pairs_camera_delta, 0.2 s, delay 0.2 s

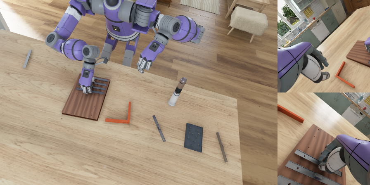R -283 -16 1033, -13 58 81, -22 78 -59, 5, tips 15 36 124, 24 55 125, 6 57 125, -10 41 61. L 20 -113 839, -23 68 70, 54 -51 67, 15, tips 15 -32 124, 24 -62 126, 6 -62 125, -10 -40 66. Base. Camera 902, 13 -58 -81

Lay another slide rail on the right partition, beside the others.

R: position x=+0 y=+1 z=+3 rotation rx=-0.1 ry=+0.0 rz=+0.1 grip=-5 thumb thumb_x=+0 thumb_y=+4 thumb_z=-1 index index_x=-1 index_y=-2 index_z=-1 middle middle_x=+1 middle_y=-1 middle_z=-1 ring ring_x=+0 ring_y=+0 ring_z=+0 | L: thumb thumb_x=+0 thumb_y=+0 thumb_z=+0 index index_x=+0 index_y=+1 index_z=+0 middle middle_x=+0 middle_y=-1 middle_z=+0 ring ring_x=+0 ring_y=+0 ring_z=-1
